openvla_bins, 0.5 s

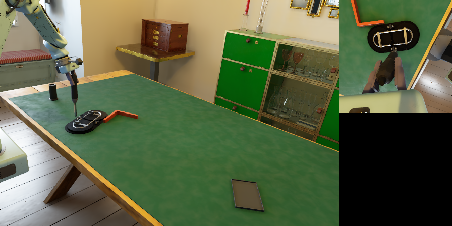R -458 -144 1260, 29 90 32, -22 38 -90, 28. Base. Camera 640, 8 -91 -42

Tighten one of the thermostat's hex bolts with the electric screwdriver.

135 127 139 128 129 126 0 128 128 128
